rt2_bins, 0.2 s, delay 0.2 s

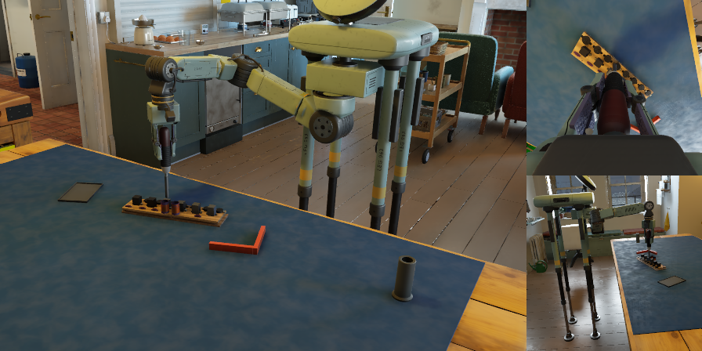R 596 -369 192, 0 0 -100, -84 54 0, 30. Base. Camera 1690 649 707, -79 -49 -37, -53 85 2

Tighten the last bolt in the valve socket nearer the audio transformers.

0 128 128 125 128 128 128 255 128 128 128
